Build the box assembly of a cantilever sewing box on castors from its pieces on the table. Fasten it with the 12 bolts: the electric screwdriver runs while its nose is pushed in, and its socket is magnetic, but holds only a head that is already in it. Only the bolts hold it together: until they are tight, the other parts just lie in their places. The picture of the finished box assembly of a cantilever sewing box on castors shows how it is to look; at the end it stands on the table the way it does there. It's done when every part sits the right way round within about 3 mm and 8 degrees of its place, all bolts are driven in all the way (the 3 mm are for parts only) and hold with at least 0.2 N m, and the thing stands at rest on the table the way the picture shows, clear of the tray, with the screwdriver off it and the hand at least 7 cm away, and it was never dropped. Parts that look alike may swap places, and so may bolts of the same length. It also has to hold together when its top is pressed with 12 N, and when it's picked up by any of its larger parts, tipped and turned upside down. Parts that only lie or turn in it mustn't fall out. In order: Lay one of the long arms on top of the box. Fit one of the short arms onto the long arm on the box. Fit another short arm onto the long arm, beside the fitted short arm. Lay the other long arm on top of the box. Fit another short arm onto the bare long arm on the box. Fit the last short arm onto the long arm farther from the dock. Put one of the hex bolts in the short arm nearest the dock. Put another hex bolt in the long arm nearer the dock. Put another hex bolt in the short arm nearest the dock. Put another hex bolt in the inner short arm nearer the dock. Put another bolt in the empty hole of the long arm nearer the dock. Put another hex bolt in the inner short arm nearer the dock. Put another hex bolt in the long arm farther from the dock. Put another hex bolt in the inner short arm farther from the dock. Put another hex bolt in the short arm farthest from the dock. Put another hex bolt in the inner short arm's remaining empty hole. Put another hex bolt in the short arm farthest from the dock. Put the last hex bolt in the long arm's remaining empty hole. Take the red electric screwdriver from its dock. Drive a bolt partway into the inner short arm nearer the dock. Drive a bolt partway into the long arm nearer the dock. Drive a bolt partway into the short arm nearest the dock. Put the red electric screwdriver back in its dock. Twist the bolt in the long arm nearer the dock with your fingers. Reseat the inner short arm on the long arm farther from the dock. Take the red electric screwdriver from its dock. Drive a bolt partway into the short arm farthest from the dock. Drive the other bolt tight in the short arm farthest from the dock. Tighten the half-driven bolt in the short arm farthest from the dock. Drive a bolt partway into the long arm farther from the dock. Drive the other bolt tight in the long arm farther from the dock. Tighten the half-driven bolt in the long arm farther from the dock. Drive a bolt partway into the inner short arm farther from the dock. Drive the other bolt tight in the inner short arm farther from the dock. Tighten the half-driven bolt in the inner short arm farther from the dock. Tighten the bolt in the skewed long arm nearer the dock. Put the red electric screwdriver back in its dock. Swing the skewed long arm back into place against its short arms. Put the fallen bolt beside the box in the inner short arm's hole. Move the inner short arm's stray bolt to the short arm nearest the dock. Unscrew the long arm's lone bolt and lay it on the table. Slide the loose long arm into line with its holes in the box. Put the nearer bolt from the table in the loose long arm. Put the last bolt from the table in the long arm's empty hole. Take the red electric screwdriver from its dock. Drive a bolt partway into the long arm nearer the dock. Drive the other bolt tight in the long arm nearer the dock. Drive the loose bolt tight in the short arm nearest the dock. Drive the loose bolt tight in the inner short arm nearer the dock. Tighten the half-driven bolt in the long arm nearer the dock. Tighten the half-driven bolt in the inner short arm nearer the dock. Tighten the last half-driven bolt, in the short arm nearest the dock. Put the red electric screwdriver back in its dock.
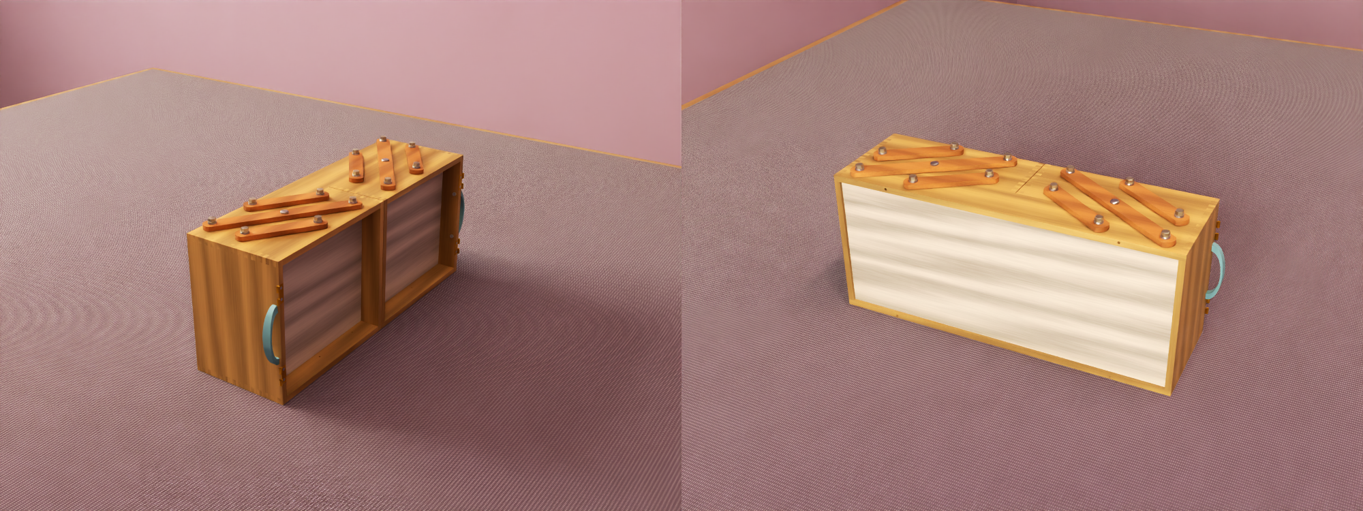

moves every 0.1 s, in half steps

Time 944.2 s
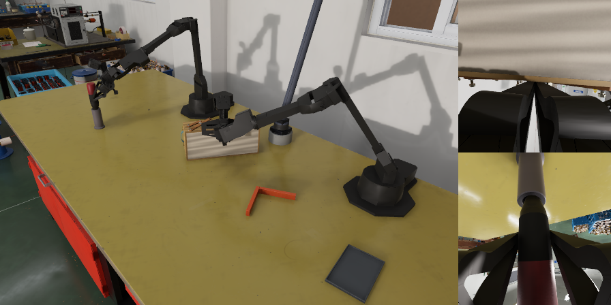C530 R351632584426566485526507404036 L497639530495540592400496497000

R503504493497498501500
hold
hold
hold
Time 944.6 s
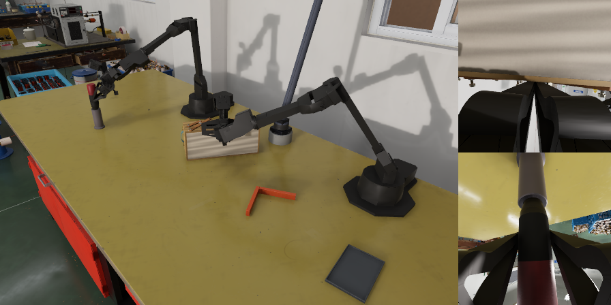C530 R351633584426566485526507404036 L497639530495540592400496497000

hold
hold
hold
hold
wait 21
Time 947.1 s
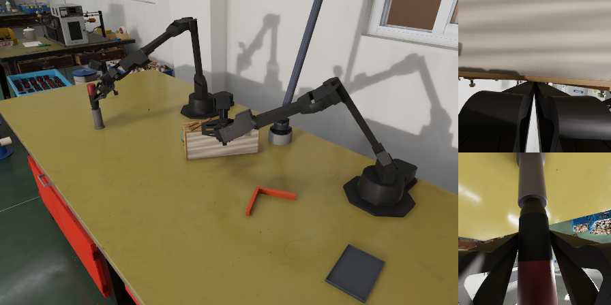C530 R351633584426566485526507404036 L497639530495540592400496497000

hold
hold
hold
hold
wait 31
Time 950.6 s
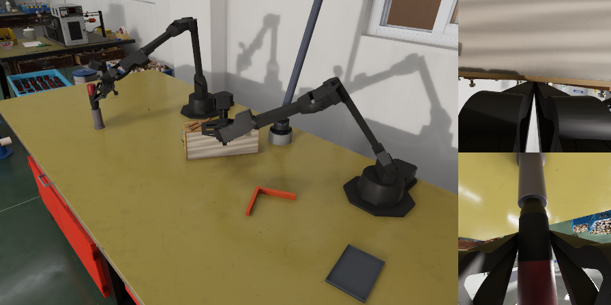C530 R351633584426566485526507404036 L497639530495540592400496497000

hold
hold
hold
hold
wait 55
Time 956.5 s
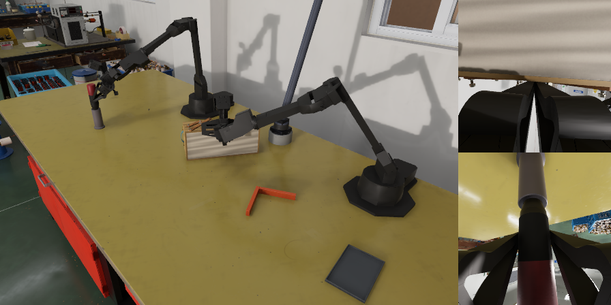C530 R351633584426566485526507404036 L497639530495540592400496497000

hold
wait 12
R505494489500498500526
hold
hold
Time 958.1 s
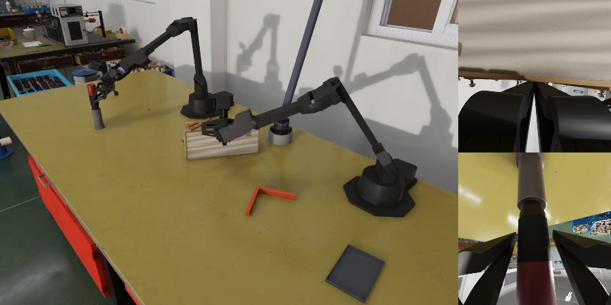C530 R351634584427566485526507404050 L497639530495540592400496497000

hold
L503508499
hold
R501488494
R502478496498498505500
R504464500497498507500
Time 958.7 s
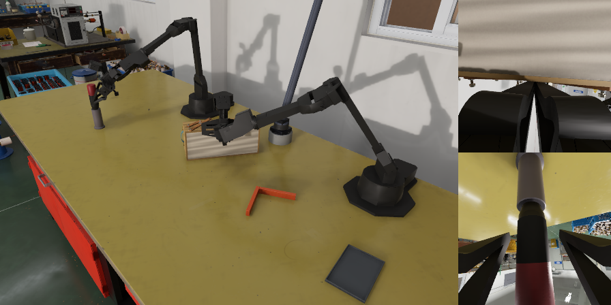C530 R352634584427567485526507404062 L497639530495540592400496497000

R516450503
R529434504
R543428506
R557426504495500506500
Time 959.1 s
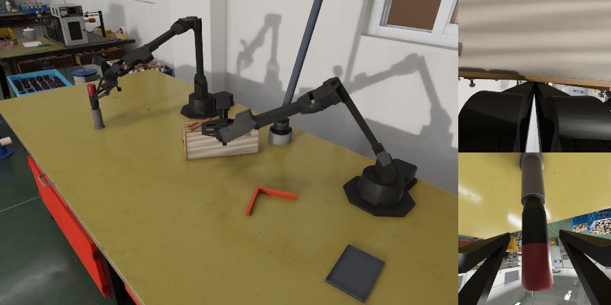C530 R356628586426566485526507404062 L497639530495540592400496497000

R570430496490504502500
R579436485486508498460
R587446471480514491460
R594454456473518486460
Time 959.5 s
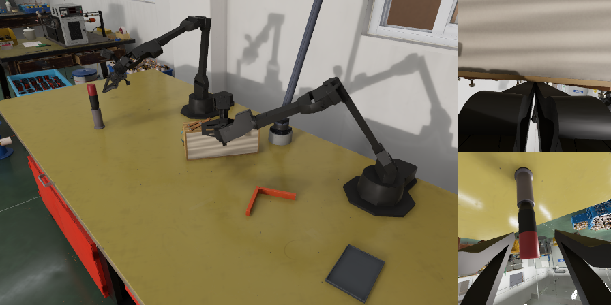C530 R368621584428567485520499402046 L497639530495540592400496497000

R604464439470522480462
R610474426465526476500
R614482415464528473500
R613480408465530471500
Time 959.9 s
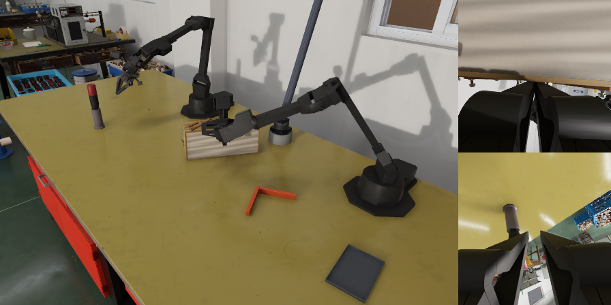C530 R385621573437576484502481402012 L497639530495540592400496497000

R611476407467532472500
R612478410468532468500
R612486412473532468500
R613490413476530465500
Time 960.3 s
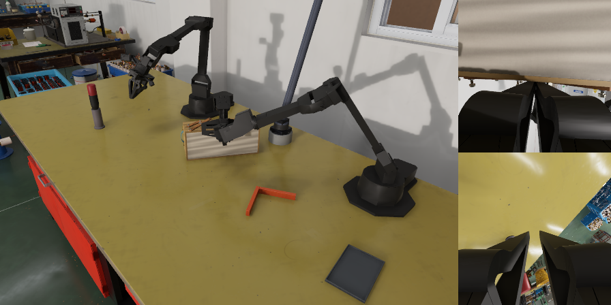C530 R403621560448584482479467408012 L497639530495540592400496497000

R613486413478530466500
R615484413481530465500
R618484412485532465500
R618486412488530464500
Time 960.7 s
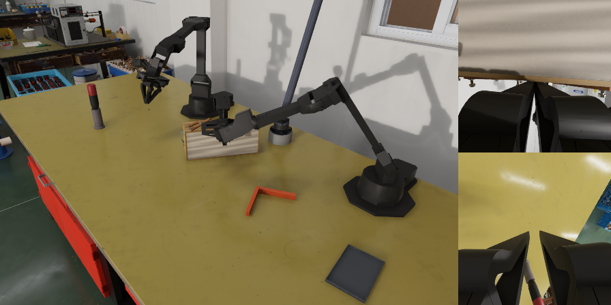C530 R421621548463591483455467417012 L497639530495540592400496497000

R618488412491530465500
R616488412493530466500
R617488410497530468500
R618490408500528470500
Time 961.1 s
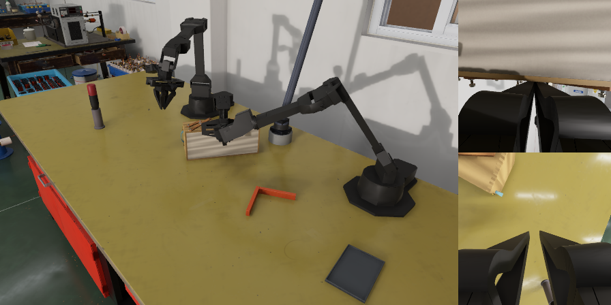C530 R437622536476596487438474426012 L497639530495540592400496497000

R618490412504526471500
R615492420506526472500
R603494430507522475500
R590498440507518479500
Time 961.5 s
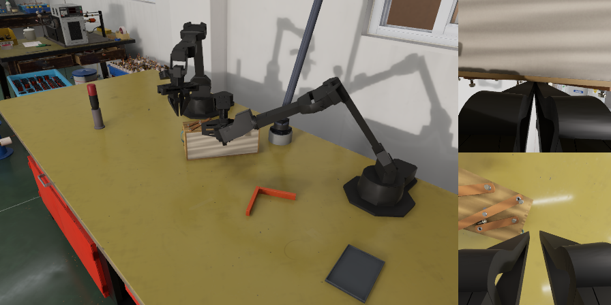C530 R454623524490599495424489436012 L497639530495540592400496497000

R570502452505514485500
R550504466502510490500
R531506479
R516504488499502497500
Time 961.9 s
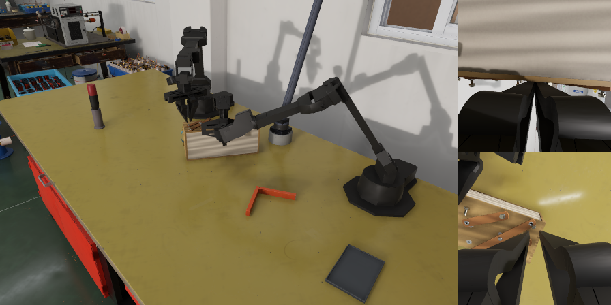C530 R463626519496600500420497441012 L497639530495540592400496497000

R508498492
hold
hold
hold
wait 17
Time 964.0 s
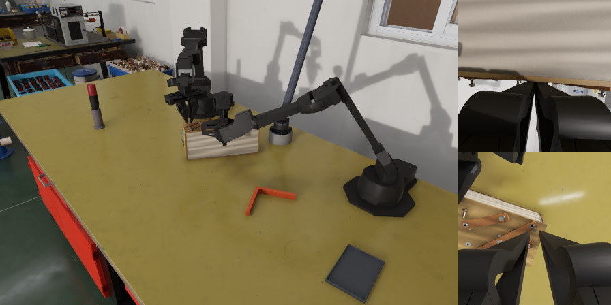C530 R463628518497600501419498441012 L497639530495540592400496497000

hold
hold
hold
R504486495
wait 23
